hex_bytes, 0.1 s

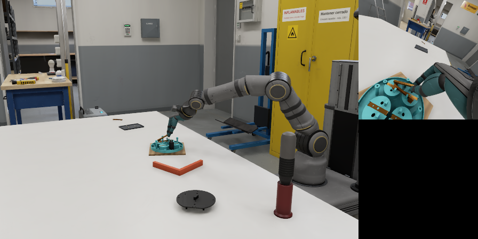R -48 391 1360, -37 92 -8, -35 -6 94, 0, tips 14 33 105, 14 44 106, 6 37 54. Base. Camera 448, 0 23 97, 100 1 0

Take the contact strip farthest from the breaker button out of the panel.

8088027E48547F97F8FFF800800800800800800800800800800800800
